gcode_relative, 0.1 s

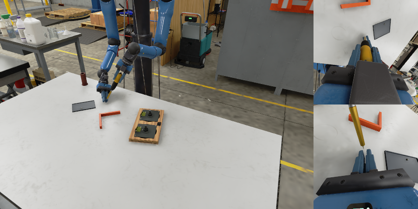R 481 -174 22, 83 28 -48, 50 -75 43, 8. L 493 -68 192, 14 -50 -86, 0 -87 50, 31. Base. Camera 1657 290 791, -83 -8 -55, -9 100 1

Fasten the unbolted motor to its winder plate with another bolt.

T1 G91 G1 X-0.1 Y-0.4 Z0.9 A0.0 B0.0 C0.0 S9.2
T2 G91 G1 X0.0 Y0.0 Z0.0 A0.0 B0.0 C0.0 S0.0
